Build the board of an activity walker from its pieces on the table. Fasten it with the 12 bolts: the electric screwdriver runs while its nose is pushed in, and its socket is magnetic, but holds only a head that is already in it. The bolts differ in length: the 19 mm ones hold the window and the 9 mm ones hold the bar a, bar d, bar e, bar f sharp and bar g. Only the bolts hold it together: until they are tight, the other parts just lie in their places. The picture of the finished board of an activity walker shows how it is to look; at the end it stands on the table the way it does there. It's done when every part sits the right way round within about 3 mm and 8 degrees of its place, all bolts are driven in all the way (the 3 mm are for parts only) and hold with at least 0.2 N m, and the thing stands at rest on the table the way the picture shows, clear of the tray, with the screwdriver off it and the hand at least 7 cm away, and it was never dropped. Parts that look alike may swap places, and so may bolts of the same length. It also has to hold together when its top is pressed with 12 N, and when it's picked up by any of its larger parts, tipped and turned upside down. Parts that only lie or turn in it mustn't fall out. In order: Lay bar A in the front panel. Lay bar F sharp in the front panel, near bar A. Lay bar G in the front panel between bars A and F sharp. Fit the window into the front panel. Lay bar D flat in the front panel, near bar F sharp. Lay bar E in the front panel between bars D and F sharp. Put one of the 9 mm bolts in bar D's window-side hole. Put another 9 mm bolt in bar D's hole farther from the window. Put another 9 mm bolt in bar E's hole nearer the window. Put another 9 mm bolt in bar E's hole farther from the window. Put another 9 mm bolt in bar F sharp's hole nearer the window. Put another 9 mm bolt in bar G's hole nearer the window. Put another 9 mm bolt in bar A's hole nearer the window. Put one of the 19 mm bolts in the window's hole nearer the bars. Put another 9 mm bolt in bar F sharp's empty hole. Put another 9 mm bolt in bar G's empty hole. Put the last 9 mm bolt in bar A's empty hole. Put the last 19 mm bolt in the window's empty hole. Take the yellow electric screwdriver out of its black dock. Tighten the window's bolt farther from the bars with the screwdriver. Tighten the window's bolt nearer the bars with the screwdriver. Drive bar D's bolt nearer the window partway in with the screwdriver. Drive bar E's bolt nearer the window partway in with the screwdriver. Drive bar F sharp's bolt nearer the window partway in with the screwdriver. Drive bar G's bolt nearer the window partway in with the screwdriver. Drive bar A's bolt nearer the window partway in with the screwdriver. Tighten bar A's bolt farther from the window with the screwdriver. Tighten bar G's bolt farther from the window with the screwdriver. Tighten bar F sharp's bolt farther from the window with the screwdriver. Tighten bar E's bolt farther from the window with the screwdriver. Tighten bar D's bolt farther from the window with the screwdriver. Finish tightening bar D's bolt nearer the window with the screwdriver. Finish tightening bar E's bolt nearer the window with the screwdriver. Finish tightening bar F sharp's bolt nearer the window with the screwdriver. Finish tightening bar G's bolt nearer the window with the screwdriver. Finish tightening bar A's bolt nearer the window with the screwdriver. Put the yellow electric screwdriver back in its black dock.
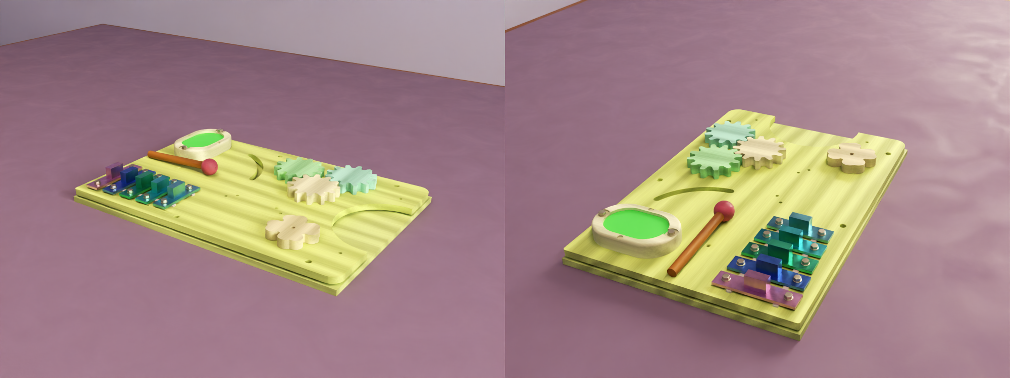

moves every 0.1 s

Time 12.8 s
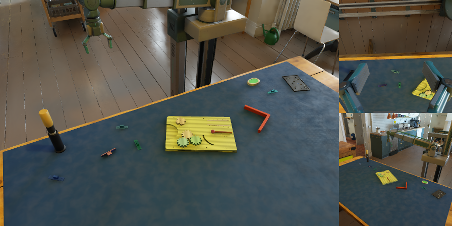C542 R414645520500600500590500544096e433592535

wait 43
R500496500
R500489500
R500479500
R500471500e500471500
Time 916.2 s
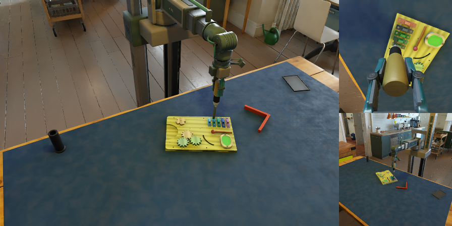C542 R549669472500600499529499404034e539612495

R500499500500525500500
R500499500500525500500
R500499501500525500500
R500499501500521500500
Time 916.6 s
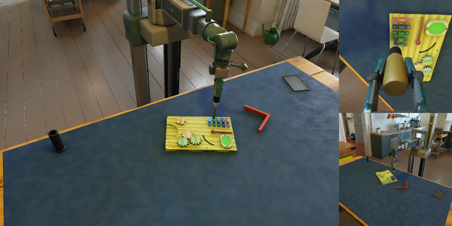C542 R549669472500600499499499400034e539612495

R500499501500513500500
hold
hold
hold
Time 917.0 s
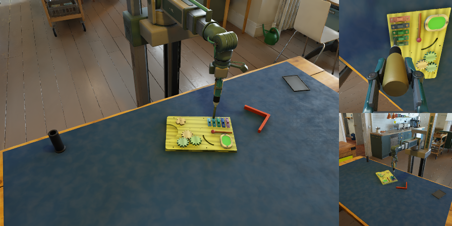C542 R549669472499600499491499400034e539612495

hold
hold
hold
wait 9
R500498500
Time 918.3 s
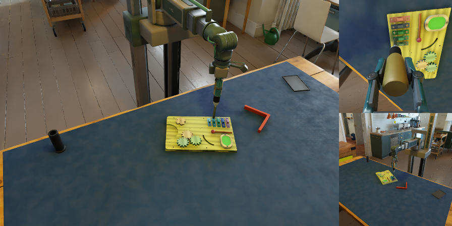C542 R549669472499600499492499400034e539612495

R500498499501500500500
hold
R500499499
R500499499
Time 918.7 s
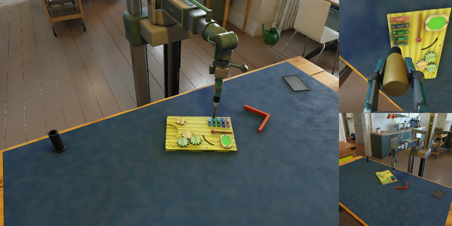C542 R549668472499600500492500400034e539611494

R500499499501500500500
R500499498
hold
R500500499
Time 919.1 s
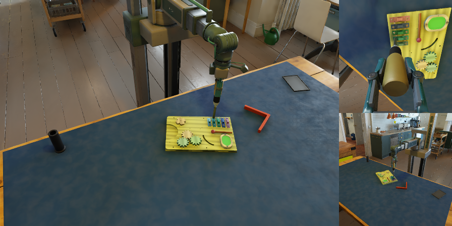C542 R549668471499600501492501400034e539611493

R500501500
hold
hold
hold
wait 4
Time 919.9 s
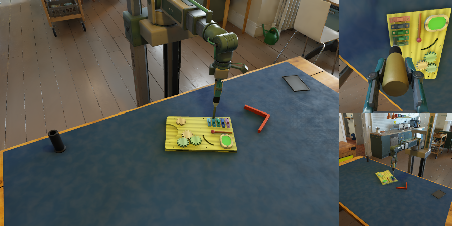C542 R549669471499600501492501400034e539612493

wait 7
R500500500
R500501500
R500502500
R500503500500499500500
R500504500500493500500
R500505500500486500500
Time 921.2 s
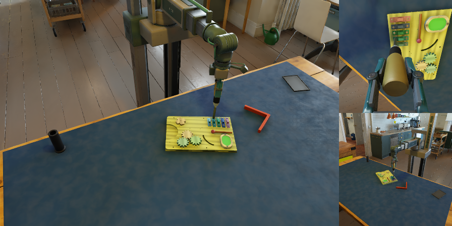C542 R549669471500600501496501400034e539612493

R500504500500481500500
R500503500500479500500
R501503500500478500500
R501503500500478500500
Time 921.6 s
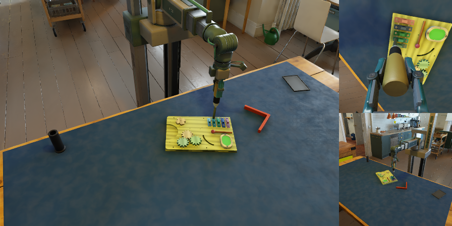C542 R549670471499600500520500402034e539612494

R501503499500478500500
R501503499500479500500
R500503499500478500500
R500503499500478500500
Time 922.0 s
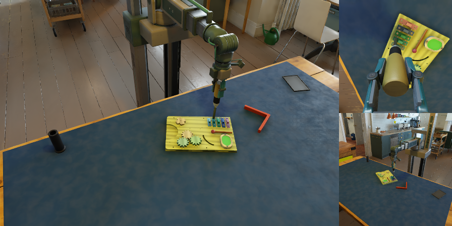C542 R549670471499600500544500410034e540613493

R500503499500478500500
R501503499500479500500
R501503500500479500500
R501503500500479500500
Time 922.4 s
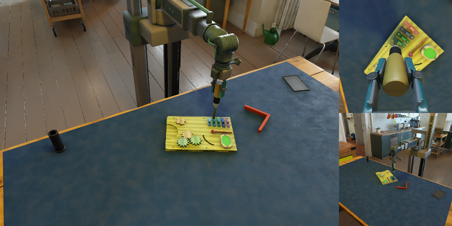C542 R549670471499600500565501424034e540613493

R500503500500485500500
hold
hold
hold
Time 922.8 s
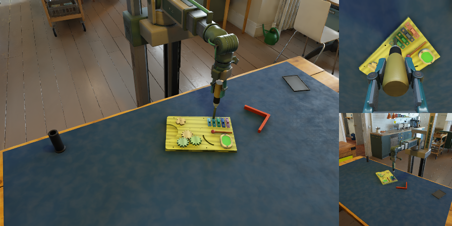C542 R549670471499600500572501430034e540613493

R500503500
hold
hold
R500503500
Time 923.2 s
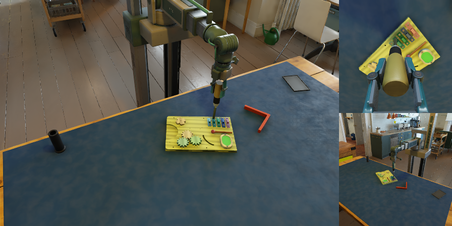C542 R549670471499600500572501430034e540613493

R500504500
hold
hold
hold
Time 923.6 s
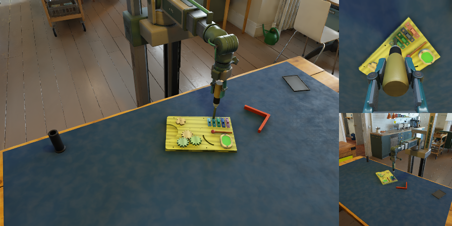C542 R549671471499600500572501430034e540613493

hold
hold
hold
hold
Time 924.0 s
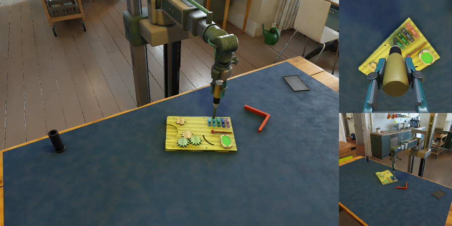C542 R549671471499600500573501431034e540613493

hold
hold
hold
hold
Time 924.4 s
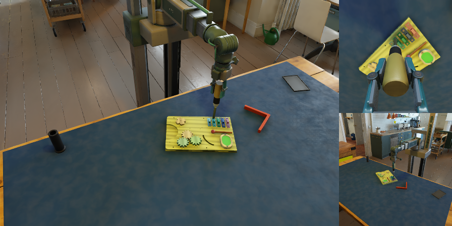C542 R549671471499600500572501431034e540613493

hold
hold
hold
hold
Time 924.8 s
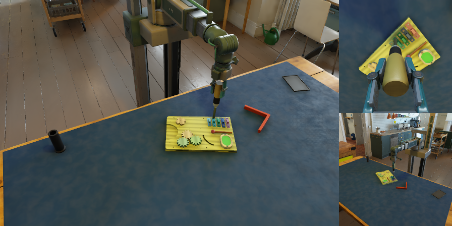C542 R549671471499600500572501430034e540613493

hold
hold
hold
hold
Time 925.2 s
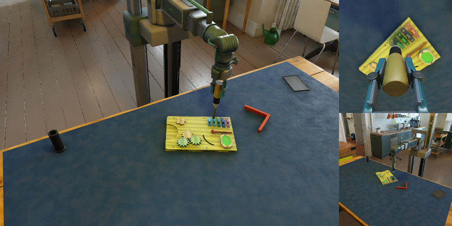C542 R549671471499600500572501430034e540613493

hold
hold
hold
hold
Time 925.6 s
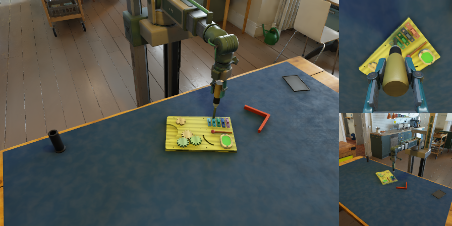C542 R549671471499600500572501430034e540613493

hold
hold
hold
hold
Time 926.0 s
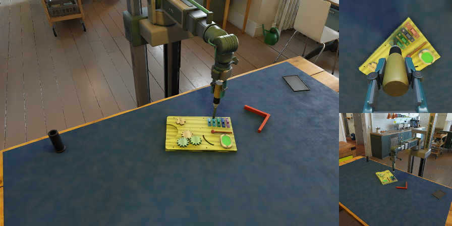C542 R549671471499600500572501430034e540613493

hold
hold
hold
hold
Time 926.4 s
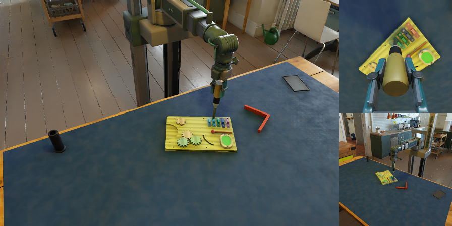C542 R549671471499600500572501430034e540613493

hold
hold
hold
hold
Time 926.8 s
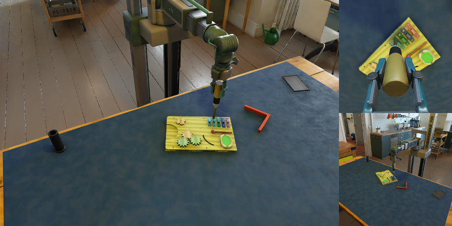C542 R549671471499600500572501430034e540613493

hold
hold
hold
hold
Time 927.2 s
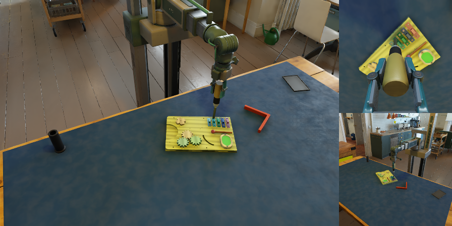C542 R549671471499600500572501430034e540613493

hold
hold
hold
hold
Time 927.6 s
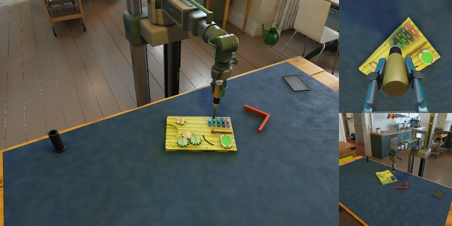C542 R549671471499600500572501430034e540613493

hold
hold
hold
hold
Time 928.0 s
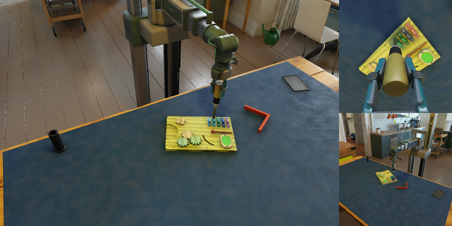C542 R549671471499600500572501430034e540613493

hold
hold
hold
hold
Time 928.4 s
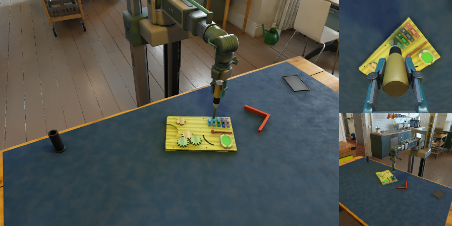C542 R549671471499600500572501430034e540613493

hold
hold
hold
hold
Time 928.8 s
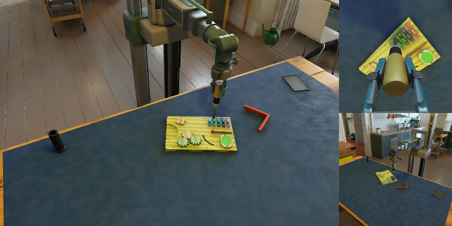C542 R549671471499600500572501430034e540613493

hold
hold
hold
hold
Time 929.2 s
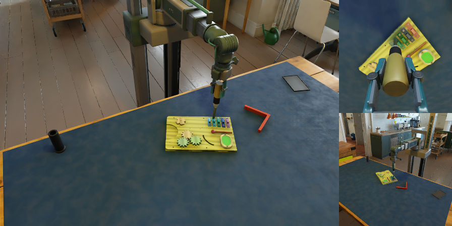C542 R549671471499600500572501430034e540613493

hold
R500502500
R500500499
R500499499
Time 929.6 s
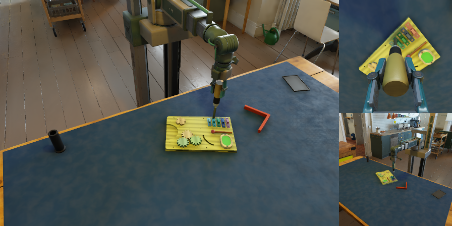C542 R549670471499600500572501430034e540613493

R502498497502500502500
R506499493504500504500
R510500489507500507500
R513501486508500509500
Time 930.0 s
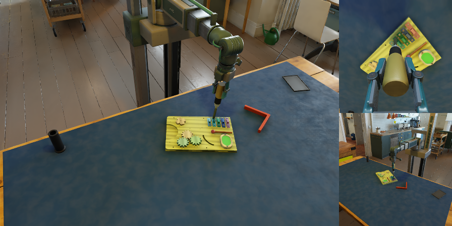C542 R551670468494600506572508431034e543613489

R515502485509500510500
R515503485509500511500
R516503485509500511500
R515504485509500511500
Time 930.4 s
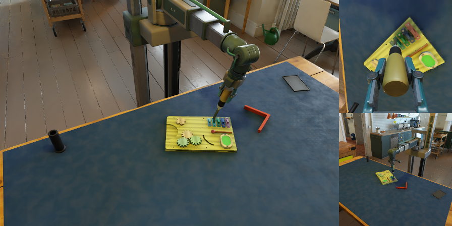C542 R557671463482597518570526433034e555615477

R514505486509500510500
R513504488508500509500
R510502491506500507500
R506497495
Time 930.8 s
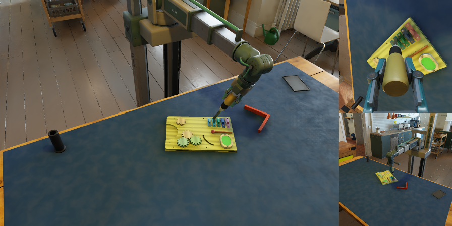C542 R561673459472592527566539436034e565619467

R501490500500500500500
R496483507495500495500
R492479512491500491500
R488479517488500487500
